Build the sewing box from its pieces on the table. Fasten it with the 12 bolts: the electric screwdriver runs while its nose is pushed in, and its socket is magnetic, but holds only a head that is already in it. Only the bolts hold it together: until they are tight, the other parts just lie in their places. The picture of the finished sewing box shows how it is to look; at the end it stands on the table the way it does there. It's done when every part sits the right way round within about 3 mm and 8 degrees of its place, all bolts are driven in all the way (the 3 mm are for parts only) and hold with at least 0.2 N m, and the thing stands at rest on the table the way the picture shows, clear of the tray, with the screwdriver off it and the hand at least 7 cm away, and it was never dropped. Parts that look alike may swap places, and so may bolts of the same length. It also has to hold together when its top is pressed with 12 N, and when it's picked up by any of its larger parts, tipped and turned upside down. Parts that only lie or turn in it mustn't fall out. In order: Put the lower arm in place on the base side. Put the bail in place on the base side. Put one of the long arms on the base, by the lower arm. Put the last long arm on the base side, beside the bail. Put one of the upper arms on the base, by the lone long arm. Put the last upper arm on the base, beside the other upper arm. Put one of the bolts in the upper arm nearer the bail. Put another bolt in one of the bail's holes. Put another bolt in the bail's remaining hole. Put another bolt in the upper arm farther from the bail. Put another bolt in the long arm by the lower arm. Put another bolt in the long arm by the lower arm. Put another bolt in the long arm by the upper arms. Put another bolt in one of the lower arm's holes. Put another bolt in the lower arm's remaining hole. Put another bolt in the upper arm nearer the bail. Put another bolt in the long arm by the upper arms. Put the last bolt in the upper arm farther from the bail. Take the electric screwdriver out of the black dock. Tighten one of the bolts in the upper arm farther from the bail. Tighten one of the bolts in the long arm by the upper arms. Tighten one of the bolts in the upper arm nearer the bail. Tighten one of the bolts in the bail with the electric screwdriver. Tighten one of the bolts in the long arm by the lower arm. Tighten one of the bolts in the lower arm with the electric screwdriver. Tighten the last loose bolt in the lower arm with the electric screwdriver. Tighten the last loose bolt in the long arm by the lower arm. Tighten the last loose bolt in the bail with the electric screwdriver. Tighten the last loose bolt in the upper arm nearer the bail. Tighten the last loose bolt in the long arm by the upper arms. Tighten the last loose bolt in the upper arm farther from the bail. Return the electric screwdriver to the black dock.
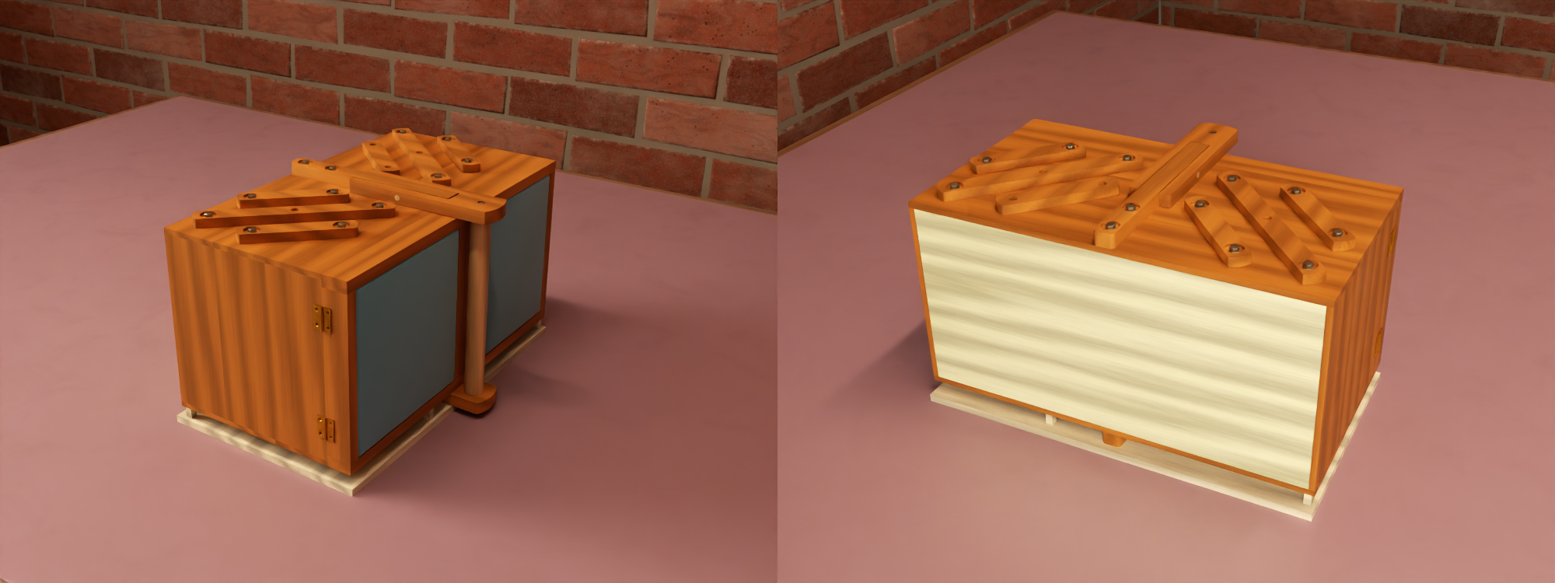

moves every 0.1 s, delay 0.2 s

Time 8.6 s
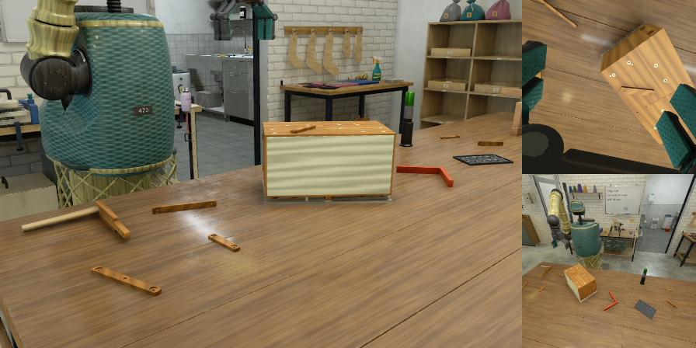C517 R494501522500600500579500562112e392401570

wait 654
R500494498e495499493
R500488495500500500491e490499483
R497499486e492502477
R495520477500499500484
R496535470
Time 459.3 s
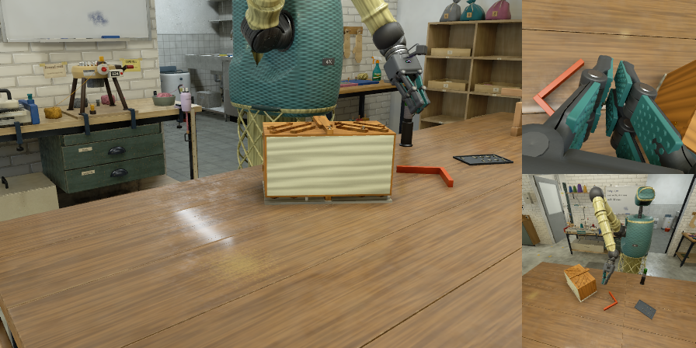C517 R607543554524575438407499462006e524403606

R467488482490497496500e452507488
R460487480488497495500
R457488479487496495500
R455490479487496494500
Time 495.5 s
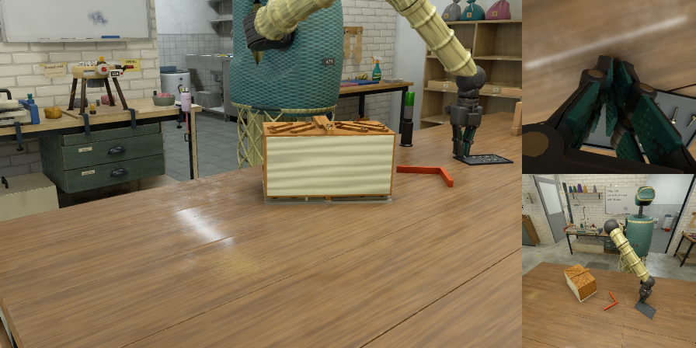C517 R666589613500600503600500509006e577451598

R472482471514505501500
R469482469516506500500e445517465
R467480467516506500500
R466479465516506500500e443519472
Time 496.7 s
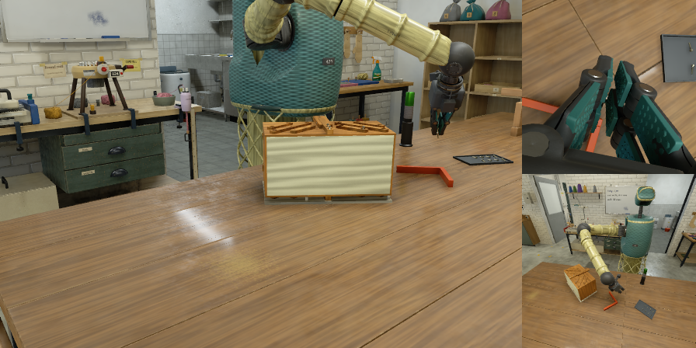C517 R630561576509582557599499485006e517465570

R467482467515505497500
R467482468515506497500e472518497
R466483467515506496500
R464483465515506496500
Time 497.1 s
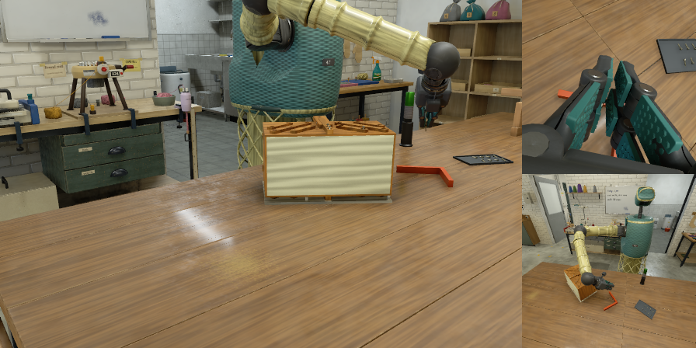C517 R615552562518567572597498477006e503472568

R463485465515505496500e478519499
R463487468515505495500
R464487468515506495500
R464486469515506494500
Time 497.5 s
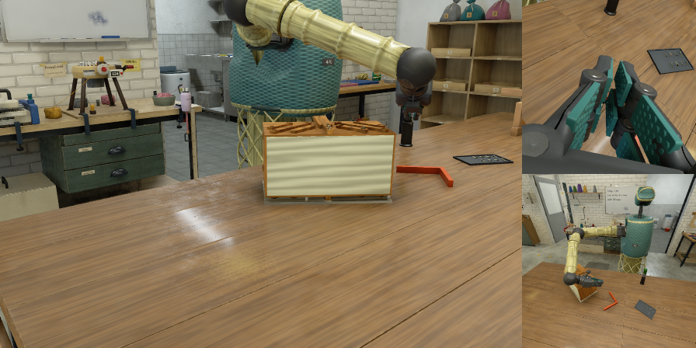C517 R600545547528549583595498468006e492479567

R465484470514505494500e487519501
R468486472513505494500
R471491474512504495500
R477496479509503496500
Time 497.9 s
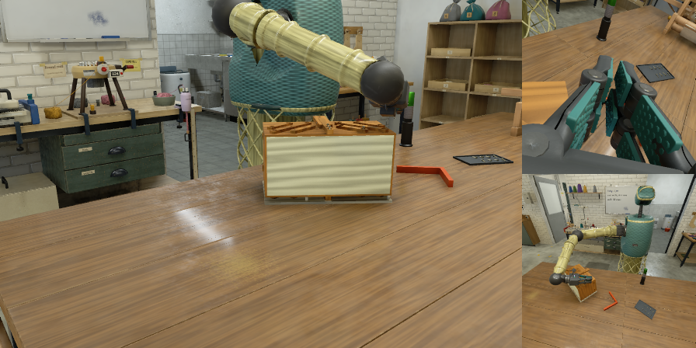C517 R585539533539528588592498460006e485486568

R488506489505502498500
R496511496
R499509500501500500500
R499505501
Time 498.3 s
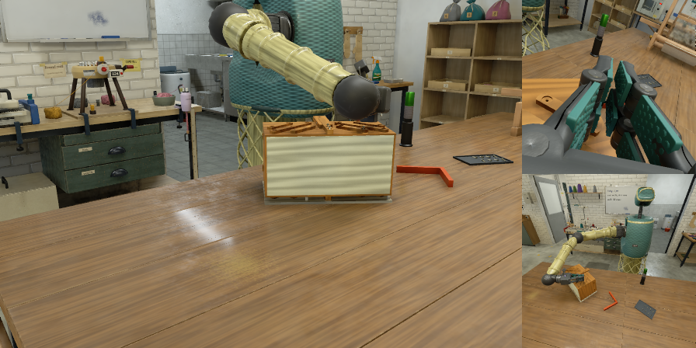C517 R575537524545514588589498455006e483492568

hold
hold
R501500501
hold
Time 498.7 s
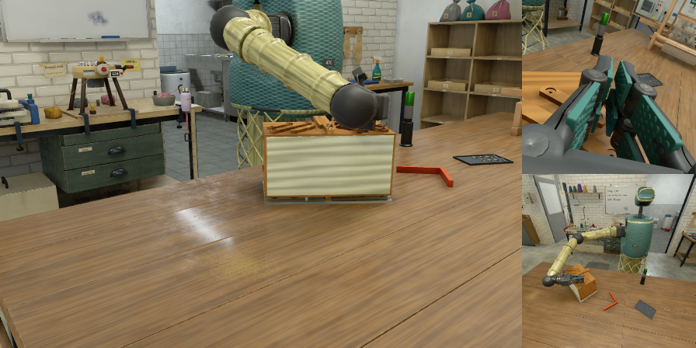C517 R574540524545513588589498455006e484493567

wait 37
R500500501
R501503501
R501505502
R501504501
hold
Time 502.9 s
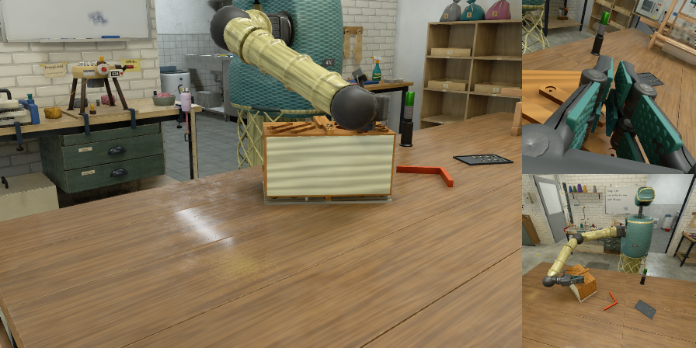C517 R574541524545513588589498455006e484494567

R500501500
hold
hold
R501500501
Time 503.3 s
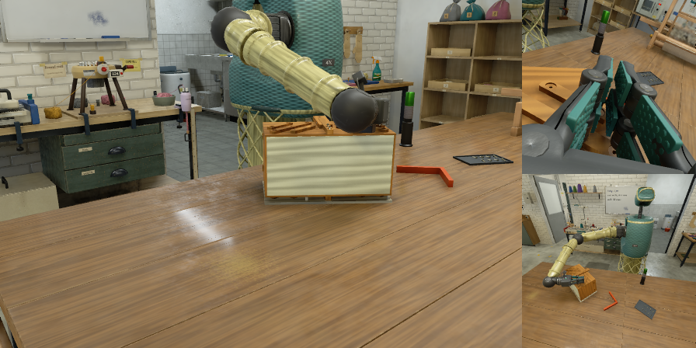C517 R574543524545513588589498455006e484494567

R501501501
R501502500
R500502500
R500500501
hold
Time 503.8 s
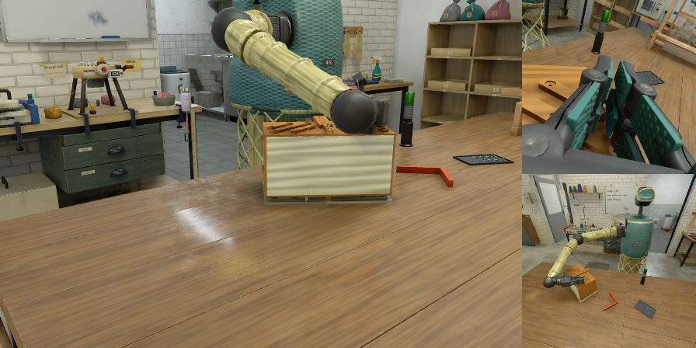C517 R574543524545513588589498455006e485495567

hold
hold
R501499500
hold
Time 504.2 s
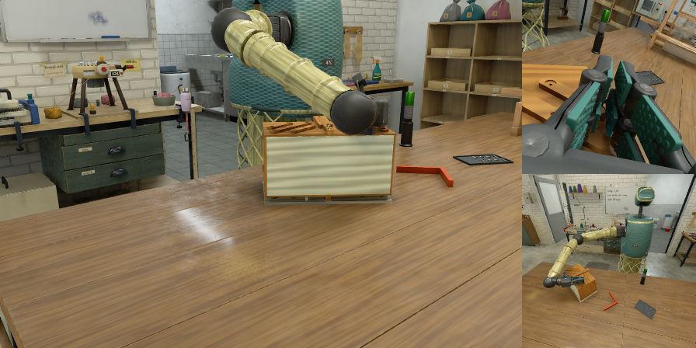C517 R574543524545513588589498455006e485495567

hold
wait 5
R500500501
R499500501
hold
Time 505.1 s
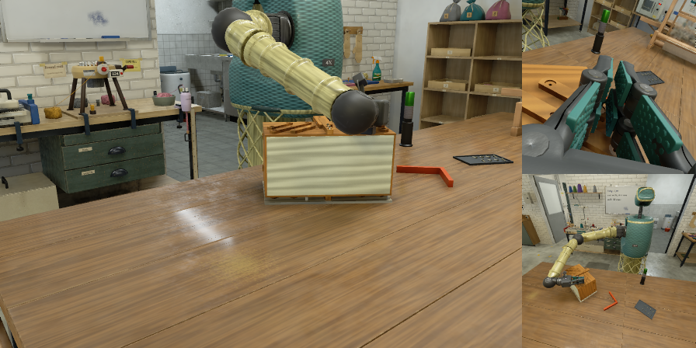C517 R574543524545513588589498455006e485495567

R500499500
hold
R501499500
hold
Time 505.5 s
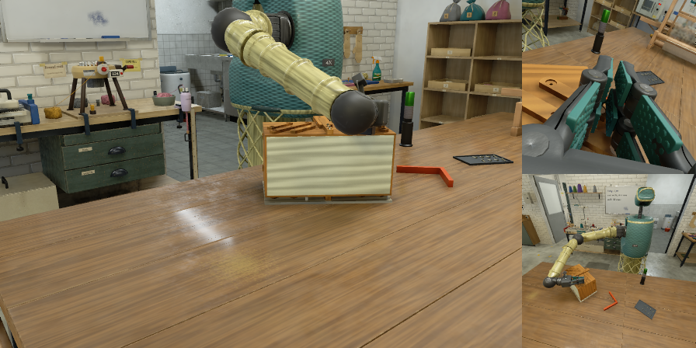C517 R574543524545513588589498455006e485495567

hold
R500500501
R500500502
R500500501
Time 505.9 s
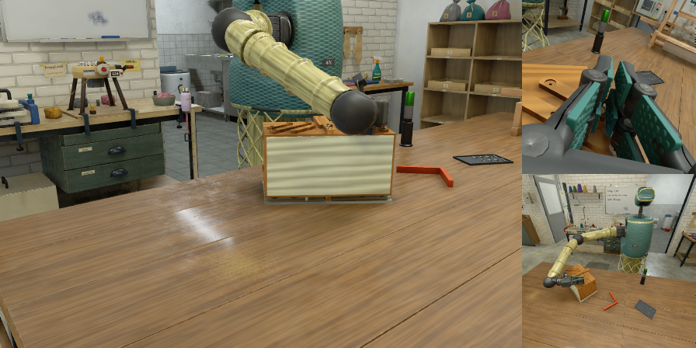C517 R574543524545513588589498455006e485495567

hold
hold
hold
hold
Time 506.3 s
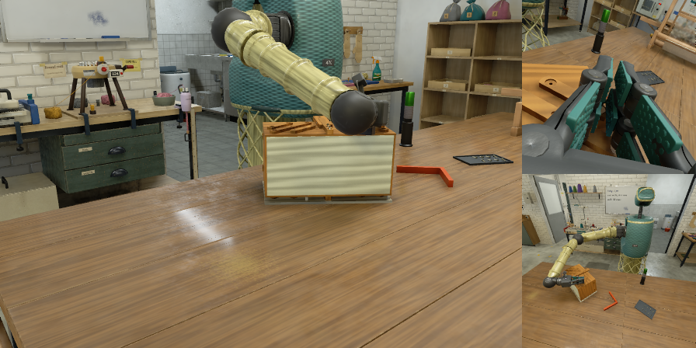C517 R574543524545513588589498455006e485495567

hold
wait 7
R500501501
hold
R501502501
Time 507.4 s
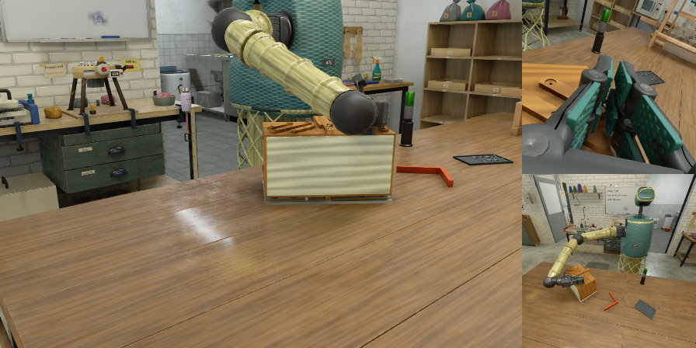C517 R574544524545513588589498455006e485495567

R502502500
R502502500
hold
hold
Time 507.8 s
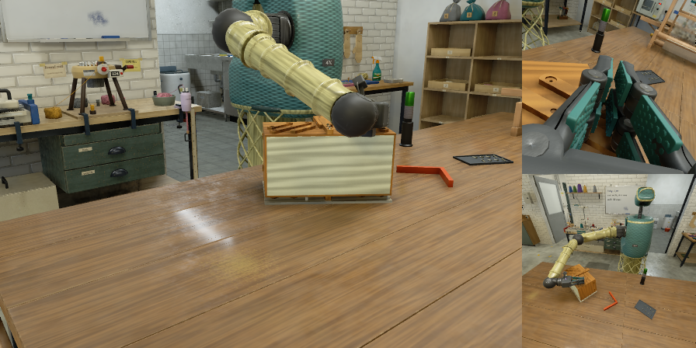C517 R574545524545513588589498455006e485495567

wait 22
R500499501500500500507
R501499500
hold
hold
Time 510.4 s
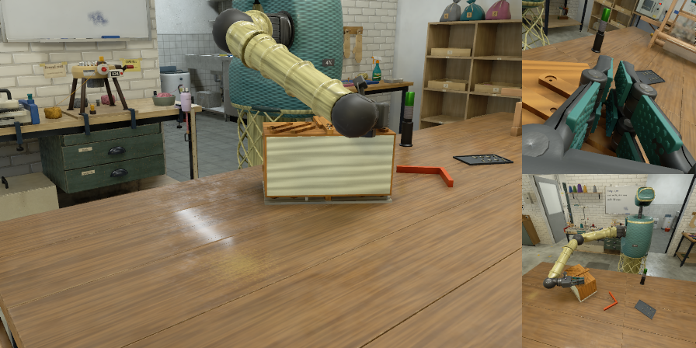C517 R574545524545513588589498455011e485495567

R501498501
R502489502499499500500
R506479504
R516483512495498502505
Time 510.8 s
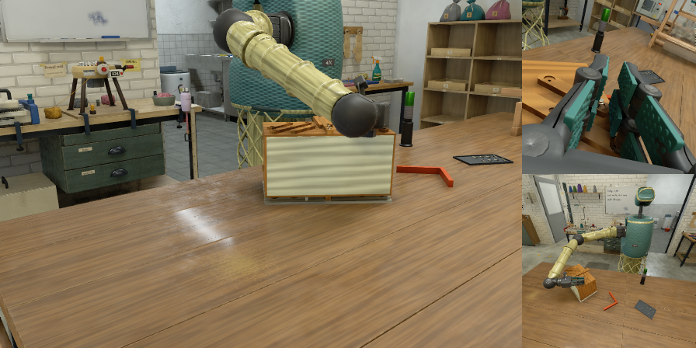C517 R575544524545513588589498455013e486495567

R526495521491496504504
R535504526489494506500e513484499
R540507527488493506500
R542507529487493505500
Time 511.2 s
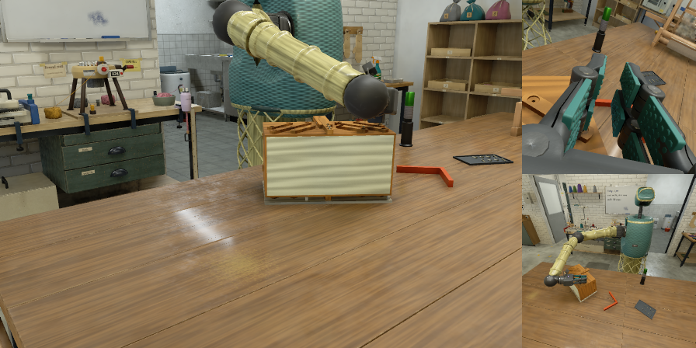C517 R581539529541520589591498458017e486489567

R542508531487494505504
R542507532486494505500e523483500
R542508532486493504500
R541510531487493504500
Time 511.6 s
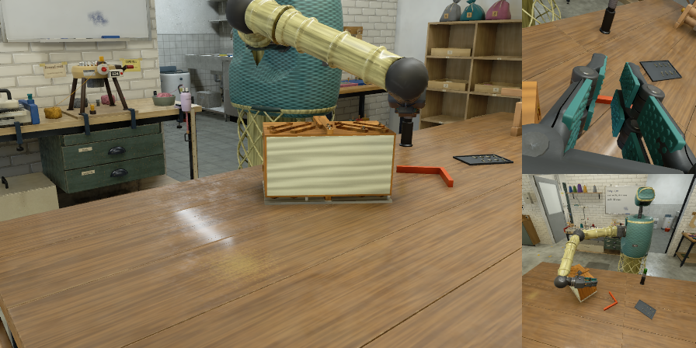C517 R598543541530539587595499468019e496481567

R540513531487494504500
R538513530487495503500e528487503
R534512527488495502500
R526509520491496501500
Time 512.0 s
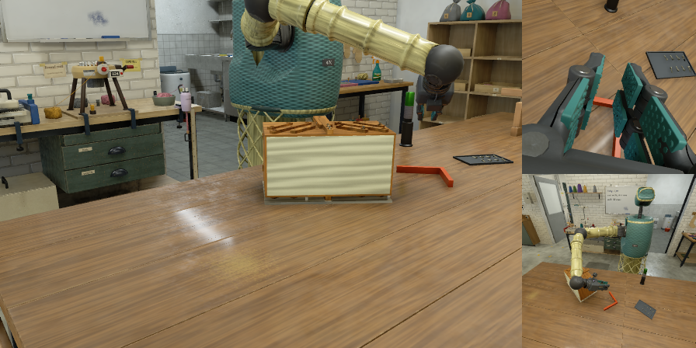C517 R616547555519557580598499478021e508474568

R517506513494497501500
R515507512494497501500
R520509515493497501500e518494503
R528512523490496501500
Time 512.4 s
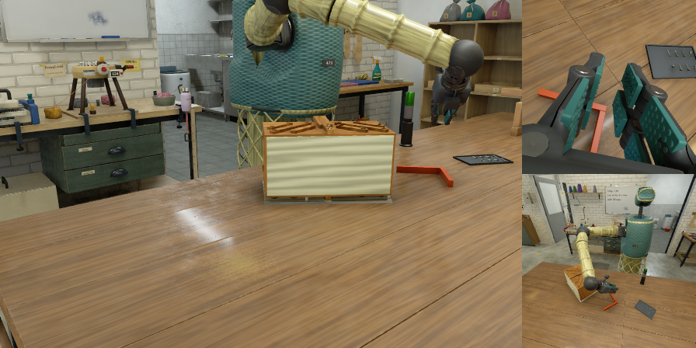C517 R627552564512568573599499485021e518471569

R535515529488494501500e533490509
R537518532487494501500
R537519530486494501500
R537518529486494501500e542489514
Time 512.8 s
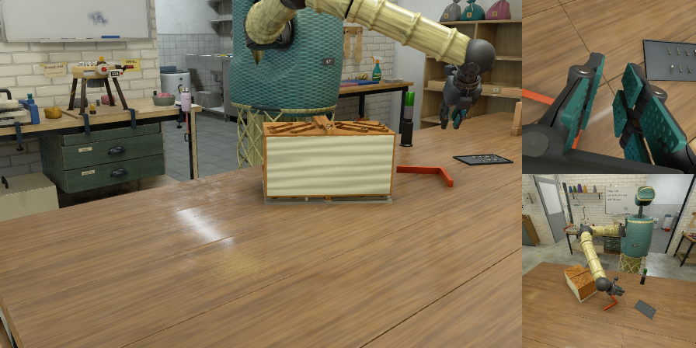C517 R639557573506577564600499491021e530467571

R536518531487493500500
R535520530487493500500
R534522528487494499500e542494520
R533523527487494499500
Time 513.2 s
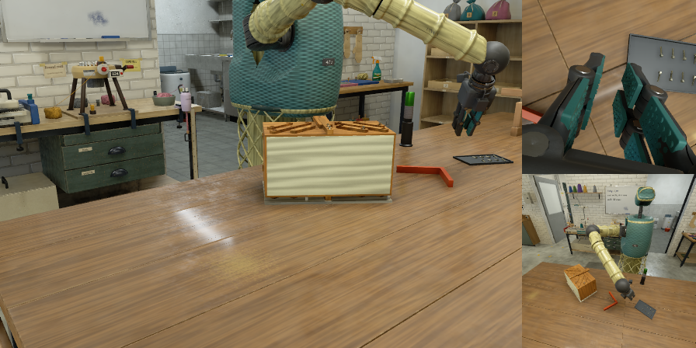C517 R655565585500588548600500501021e548463578

R533523526487494499500e542497523
R530522523488495499500
R525522518491496498500
R516520511494498498500
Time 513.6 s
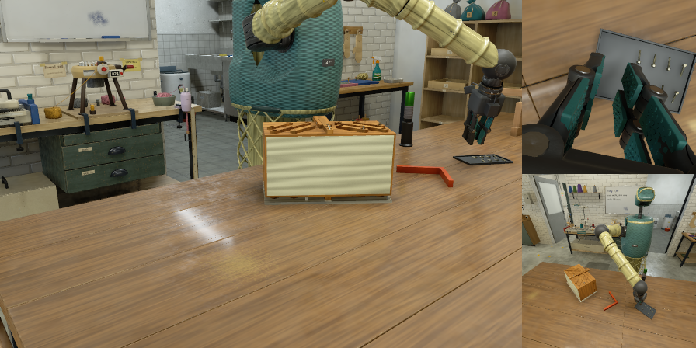C517 R669575597496595530599501511021e567462587

R507518504497499499500e510510504
R502513501
R501508501
R501503500
